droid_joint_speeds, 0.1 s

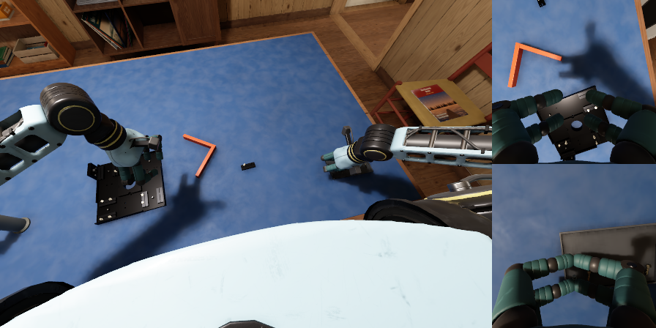R joints 11 96 -54 128 51 -46 148, 325 -376 776, 21 -3 -98, -11 -99 0, 0, tips 19 -6 108, 19 6 108, -19 6 107, -19 -5 107. L joints 60 61 -67 124 85 -87 40, 377 174 910, -6 -20 -98, -95 32 0, 26, tips 19 21 109, 19 -21 109, -19 -21 109, -19 21 109. Torso joints 688. Base. Camera 113 -15 1367, 43 -10 -90, -22 -97 0

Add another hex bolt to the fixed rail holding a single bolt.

[0.01, 0.02, 0.06, 0.29, -0.35, 0.08, -0.39, 1.00, 0.000, 0.010, -0.010, 0.000, -0.012, -0.010, 0.000, -0.011, -0.007, 0.000, 0.000, 0.000, 0.00, 0.00, 0.00, 0.00, 0.00, 0.00, 0.00, 0.77, 0.000, 0.000, 0.000, 0.000, 0.000, 0.000, 0.000, 0.000, 0.000, 0.000, 0.000, 0.000, 0.000, 0.000, 0.000, 0.00]
